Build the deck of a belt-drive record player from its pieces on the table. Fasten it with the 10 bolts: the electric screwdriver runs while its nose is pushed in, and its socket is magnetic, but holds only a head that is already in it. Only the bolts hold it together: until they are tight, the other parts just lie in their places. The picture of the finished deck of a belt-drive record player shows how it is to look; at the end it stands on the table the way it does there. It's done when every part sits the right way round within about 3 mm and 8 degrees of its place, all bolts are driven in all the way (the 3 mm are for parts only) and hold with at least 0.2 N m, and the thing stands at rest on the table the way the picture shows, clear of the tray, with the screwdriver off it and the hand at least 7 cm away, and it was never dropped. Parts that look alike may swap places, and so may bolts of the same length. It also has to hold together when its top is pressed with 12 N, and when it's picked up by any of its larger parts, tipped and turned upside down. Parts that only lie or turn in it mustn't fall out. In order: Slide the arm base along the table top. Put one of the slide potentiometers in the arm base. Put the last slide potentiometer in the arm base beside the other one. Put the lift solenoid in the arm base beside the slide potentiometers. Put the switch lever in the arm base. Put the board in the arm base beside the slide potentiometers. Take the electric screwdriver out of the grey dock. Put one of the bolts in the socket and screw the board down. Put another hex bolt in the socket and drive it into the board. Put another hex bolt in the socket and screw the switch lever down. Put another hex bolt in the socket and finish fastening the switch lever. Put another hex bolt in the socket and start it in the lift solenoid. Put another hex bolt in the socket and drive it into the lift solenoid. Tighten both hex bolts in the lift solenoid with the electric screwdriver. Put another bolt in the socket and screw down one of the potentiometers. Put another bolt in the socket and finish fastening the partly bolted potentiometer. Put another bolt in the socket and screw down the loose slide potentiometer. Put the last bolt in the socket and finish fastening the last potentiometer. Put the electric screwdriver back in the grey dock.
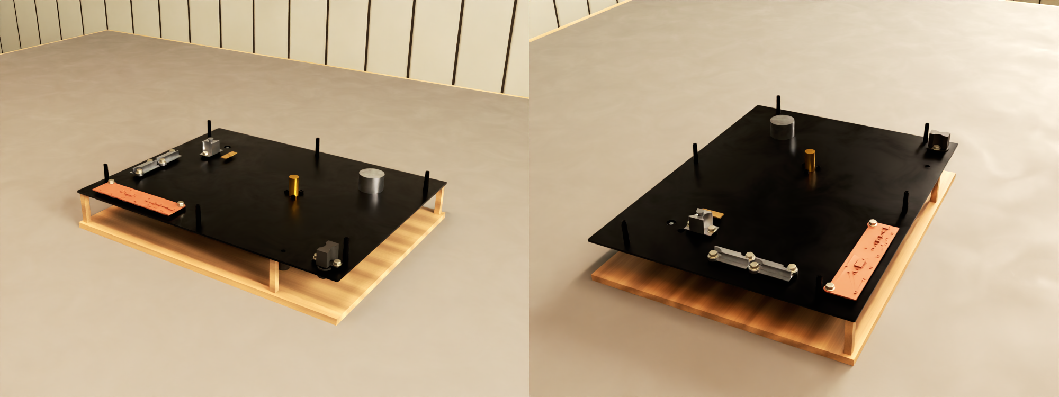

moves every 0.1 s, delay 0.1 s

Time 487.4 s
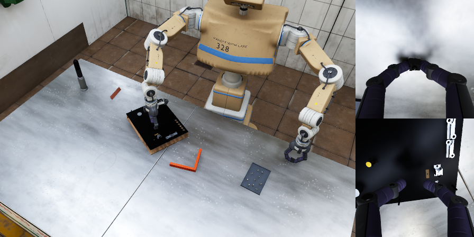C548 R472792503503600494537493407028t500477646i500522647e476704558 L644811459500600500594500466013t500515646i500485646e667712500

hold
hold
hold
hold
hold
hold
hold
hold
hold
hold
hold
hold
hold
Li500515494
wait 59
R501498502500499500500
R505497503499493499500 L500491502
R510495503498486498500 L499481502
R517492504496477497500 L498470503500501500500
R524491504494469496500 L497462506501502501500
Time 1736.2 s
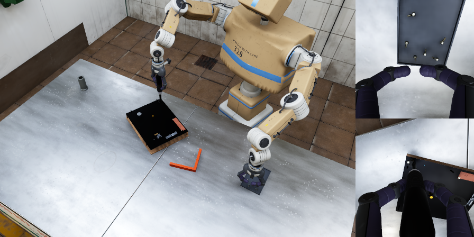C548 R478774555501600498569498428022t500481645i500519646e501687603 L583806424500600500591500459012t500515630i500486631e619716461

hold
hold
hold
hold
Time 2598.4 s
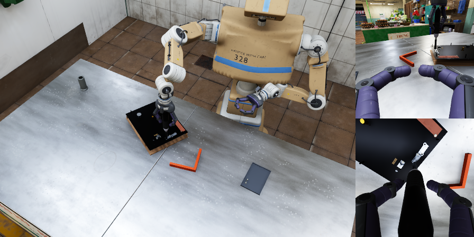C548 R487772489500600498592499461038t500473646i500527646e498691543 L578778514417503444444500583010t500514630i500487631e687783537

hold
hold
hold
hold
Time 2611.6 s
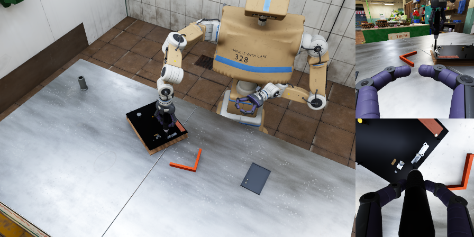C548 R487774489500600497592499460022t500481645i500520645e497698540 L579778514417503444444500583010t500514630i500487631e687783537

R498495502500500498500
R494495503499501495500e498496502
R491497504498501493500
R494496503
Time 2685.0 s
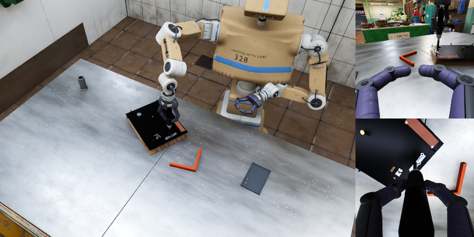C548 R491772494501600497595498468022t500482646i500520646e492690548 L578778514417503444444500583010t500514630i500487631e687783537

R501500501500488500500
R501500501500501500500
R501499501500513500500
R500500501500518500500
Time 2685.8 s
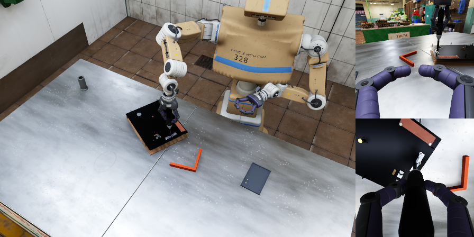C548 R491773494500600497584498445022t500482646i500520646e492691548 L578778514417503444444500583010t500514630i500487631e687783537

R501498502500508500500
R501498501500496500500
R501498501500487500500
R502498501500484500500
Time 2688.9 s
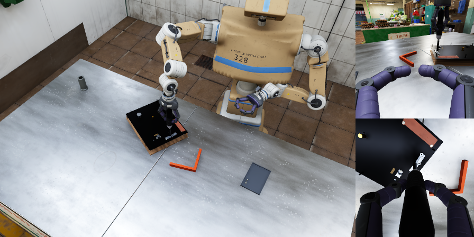C548 R492774494501600497591498458022t500481646i500520646e491691548 L578778514417503444444500583010t500514630i500487631e687783537

R501507502
R501508501
Ri500460478
hold
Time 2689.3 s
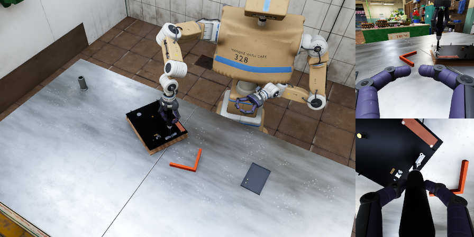C548 R492774494500600497591499458022t500482646i500520646e492691547 L579778514417503444444500583010t500514630i500487631e687783537

R500509502
hold
R500508502
hold
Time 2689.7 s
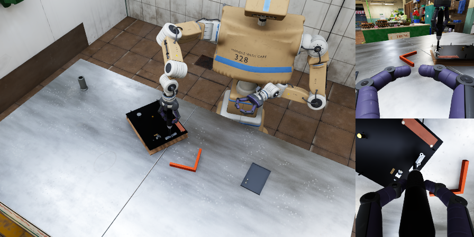C548 R492774494500600497591499458022t500482645i500520646e492691547 L579778514417503444444500583010t500514630i500487631e687783537

hold
hold
hold
hold
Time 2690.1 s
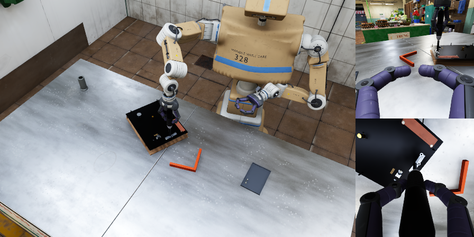C548 R492774494500600497591499458022t500482645i500520646e492691547 L579778514417503444444500583010t500514630i500487631e687783537

hold
hold
hold
hold
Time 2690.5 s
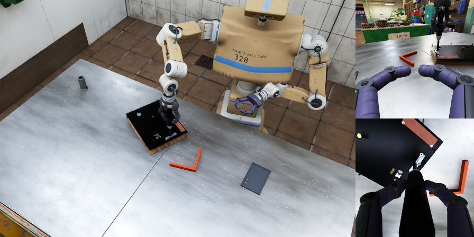C548 R492774494500600497591499458022t500482645i500520646e492691547 L579778514417503444444500583010t500514630i500487631e687783537

hold
hold
Re492527495
hold
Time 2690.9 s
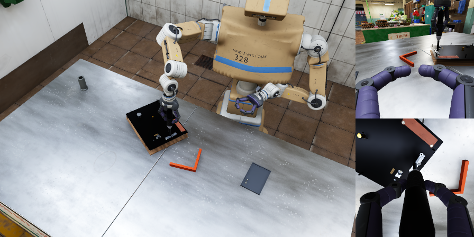C548 R492774494500600497591499458022t500482645i500520646e491695547 L579778514417503444444500583010t500514630i500487631e687783537

hold
hold
hold
hold
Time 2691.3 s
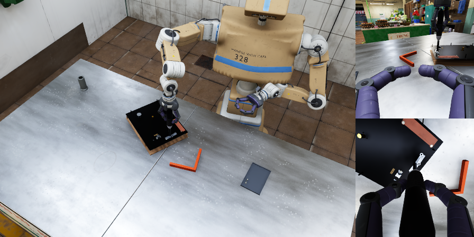C548 R492774494500600497591499458022t500482645i500520646e490697546 L579778514417503444444500583010t500514630i500487631e687783537

hold
hold
hold
hold
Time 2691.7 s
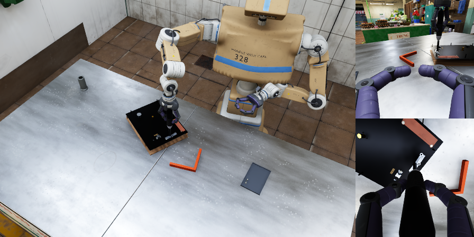C548 R492774494500600497591499458022t500482645i500520646e490697546 L579778514417503444444500583010t500514630i500487631e687783537

hold
hold
hold
hold
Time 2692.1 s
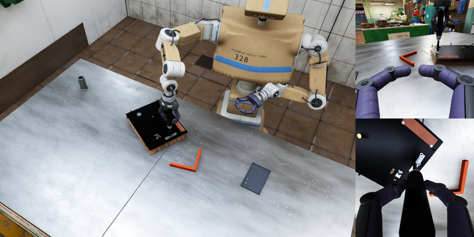C548 R492774494500600497591499458022t500482645i500520646e490697546 L579778514417503444444500583010t500514630i500487631e687783537

R501502501
R500496501500499499500e503494500
R496496502500499496500
R492497504499500493500e493497507
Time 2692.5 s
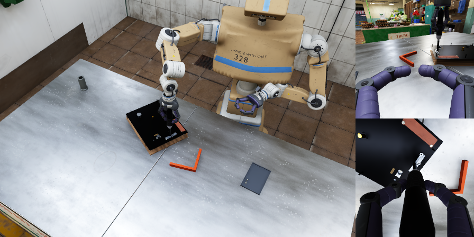C548 R491773494501600498591498458022t500482645i500520646e490695547 L578778514417503444444500583010t500514630i500487631e687783537

R494497504498500494500
R498494503
R503492501500500501500i500460477e506493498
R506490500501500504500
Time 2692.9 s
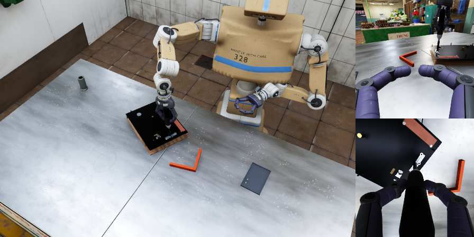C548 R489772495508600496591491458022t500482645i500521646e488693549 L578778514417503444444500583010t500514630i500487631e687783537

R507491501501500505500
R506495501501500505500e510493495
R505497501
hold
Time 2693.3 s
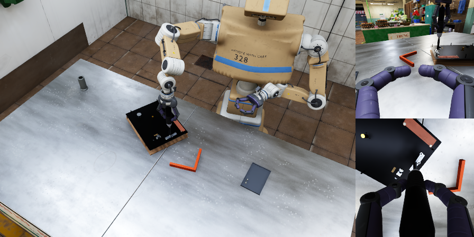C548 R491770495501600498591498458022t500482645i500521646e491690548 L578778514417503444444500583010t500514630i500487631e687783537

hold
R501498501
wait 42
R501497501
R502493501
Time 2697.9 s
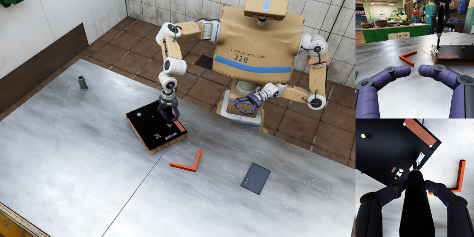C548 R491770495501600498591498458022t500482645i500521646e492690548 L578778514417503444444500583010t500514630i500487631e687783537

R502489501
R502489501e507492499
R502491501
hold
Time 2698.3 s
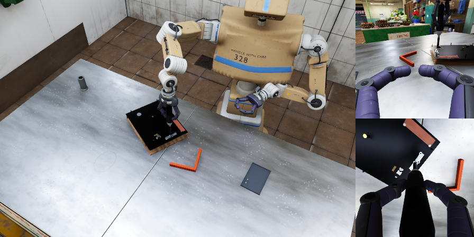C548 R492767494501600498591498458022t500482645i500521646e493688548 L578778514417503444444500583010t500514630i500487631e687783537

hold
hold
hold
hold
hold
hold
hold
hold
hold
hold
hold
hold
hold
hold
hold
hold
hold
hold
hold
hold
hold
hold
hold
hold
hold
hold
hold
hold
hold
hold
hold
hold
Ri500459476
hold
hold
hold
hold
hold
hold
hold
hold
hold
hold
Rt500528486
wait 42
R501496502
R502491502
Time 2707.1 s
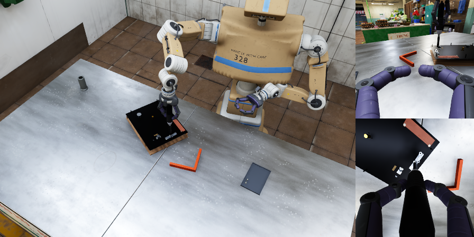C548 R492767494501600498591498458022t500482646i500520646e493687548 L578778514417503444444500583010t500514630i500487631e687783537

R502488502e506491499
R502490501
hold
hold
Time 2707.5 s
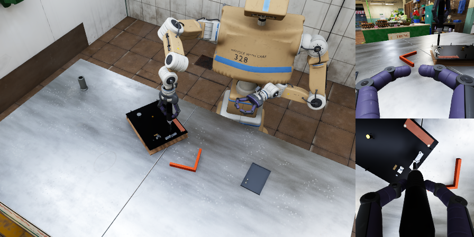C548 R492764494501600498591498458022t500482646i500520646e494685548 L578778514417503444444500583010t500514630i500487631e687783537

hold
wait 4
B500500498
B500499489
B500498475
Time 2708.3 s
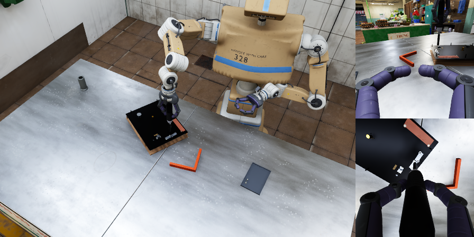C548 R491764495501600498591498458022t500482646i500520646e494685550 L578778514417503444444500583010t500514630i500487631e686783536

R500498502 B500497461
B500496448
B500495438
B500494430
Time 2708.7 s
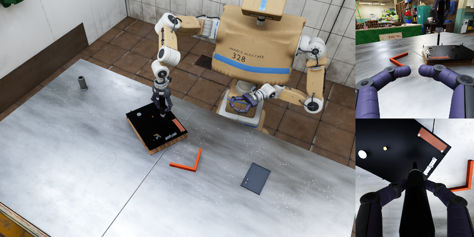C548 R479764511501600498585498447022t500482646i500520646e488685567 L568778518411503455455500589010t500514630i500487631e676783525

B500494427
B500494427
B500494428
B500494435
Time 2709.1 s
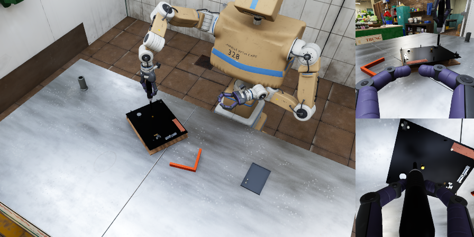C548 R463764541500600497571498430022t500482646i500520646e484685594 L551778529403503475475500597010t500514630i500487631e659783513

B500495444
B500497455
B500498469
B500498483
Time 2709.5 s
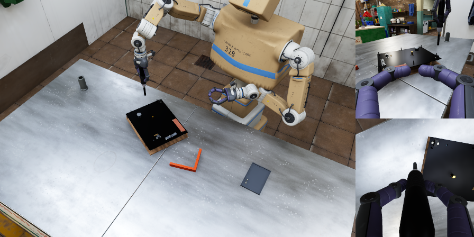C548 R456764564500600497560498420022t500482646i500520646e484685611 L541778539400503491491500600010t500514630i500487631e647783506

hold
hold
hold
hold
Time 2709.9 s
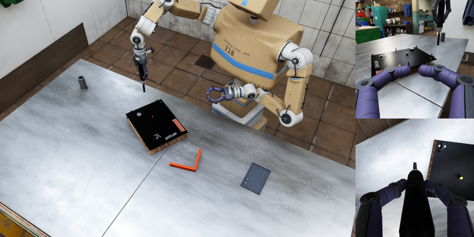C548 R455764566500600497558498419022t500482646i500520646e484685612 L540778540400503493493500600010t500514630i500487631e645783506

hold
hold
hold
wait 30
L504499494496500497500
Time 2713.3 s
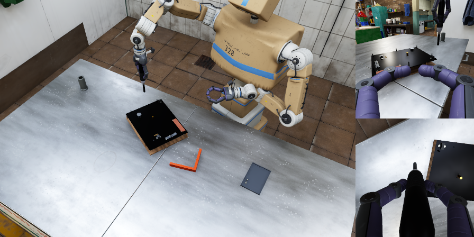C548 R455764566500600497558498419022t500482646i500520646e484685612 L540778540400503492492500600010t500514630i500487631e646783506

L508499485491501493500
Ri500459475 L512501473485502488500
L516502463479503483500
L518502458476505480500
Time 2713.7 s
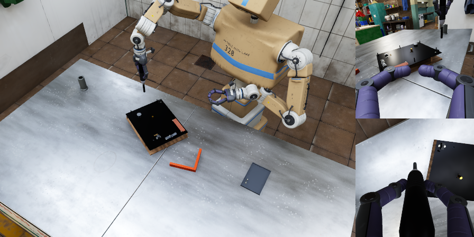C548 R455764566500600497558498419022t500482646i500520646e484685612 L543779532401515493496517598010t500514630i500487631e650777496

L520501457475508479500e512448442
L519501458476510480500
L518502459477511480500
L519503460478511480500
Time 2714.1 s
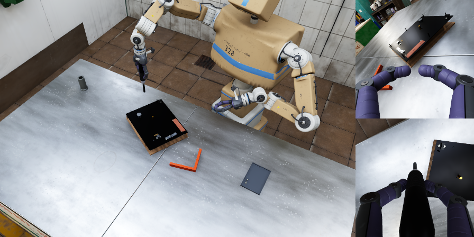C548 R455764566500600497558498419022t500482646i500520646e484685612 L550781513408539494516551585010t500514630i500487631e655751473

L520505460480512479500
L521507459480514478500t500501500
L522507456480516477500
L522506454481519477500e501455496
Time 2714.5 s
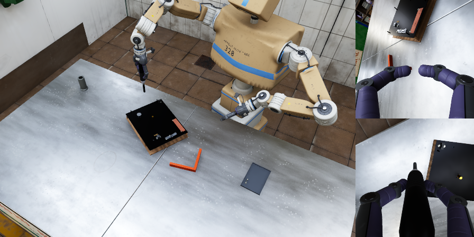C548 R455764566500600497558498419022t500482646i500520646e484685612 L558783496421561494546566560010t500514630i500487631e658723465

L521506454483520477500
L520506454484521477500
L519504455485522477500
L519504455487524477500i500499500
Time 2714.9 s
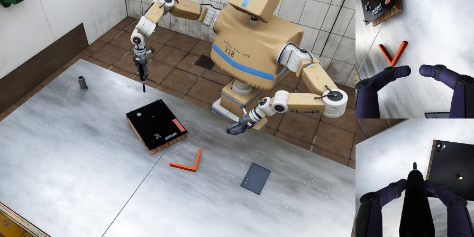C548 R455764566500600497558498419022t500482646i500520646e484685612 L567786475441581495578558524011t500515630i500487631e658712464

L518504457489525478500e475480498
L517505458490526479500
L516505456491527479500
L516505455494527479500
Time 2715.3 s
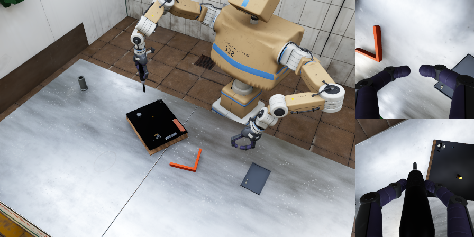C548 R455764566500600497558498419022t500482646i500520646e484685612 L574789456466594498593534484012t500515630i500486631e648705464

L515504455495527480500
L514507460497524482500
L514513465498521485500
L510520476499516489500
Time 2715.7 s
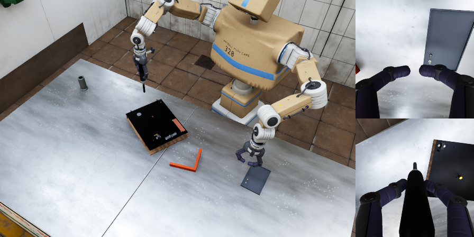C548 R455764566500600497558498419022t500482646i500520646e484685612 L580792437491600501586508449012t500515630i500486631e628704466

L505527488499510493500e466526506
L502527496499505497500
L501523500
L500513501499500500500
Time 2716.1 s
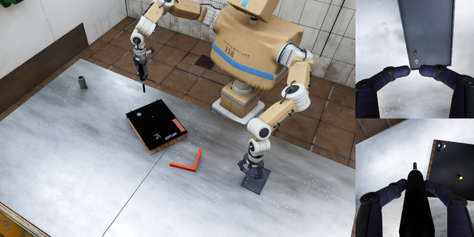C548 R455764566500600497558498419022t500482646i500520646e484685612 L583803431500600501578501438012t500515630i500486631e620712468

L500505502
hold
hold
hold
